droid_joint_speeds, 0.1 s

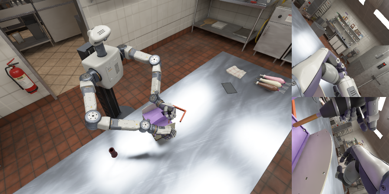R joints 83 45 -103 78 11 -13 50, 768 -241 144, 64 -11 -76, 61 68 42, 3, tips 18 34 106, 18 60 108, 7 43 74, -10 40 66, -21 39 59. L joints 89 1 -117 71 -18 -52 -145, 720 -162 255, 50 -87 1, -87 -50 -5, 0, tips 19 -29 123, 22 -41 122, 6 -41 122, -10 -39 74, -22 -37 72. Torso joints 650. Base. Camera 872 -674 1075, -37 55 -75, 87 49 -7

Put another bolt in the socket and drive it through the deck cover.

[0.00, 0.00, 0.00, 0.00, 0.00, 0.00, 0.00, 0.97, 0.000, 0.000, 0.000, 0.000, 0.000, 0.000, 0.000, 0.000, 0.000, 0.000, 0.000, 0.000, 0.000, 0.000, 0.000, -0.03, -0.02, -0.01, -0.03, -0.02, 0.00, 0.01, 1.00, 0.000, 0.000, 0.000, 0.000, 0.000, 0.000, 0.000, 0.000, 0.000, 0.000, 0.000, 0.000, 0.000, 0.000, 0.000, 0.000, 0.000, 0.000, 0.00]
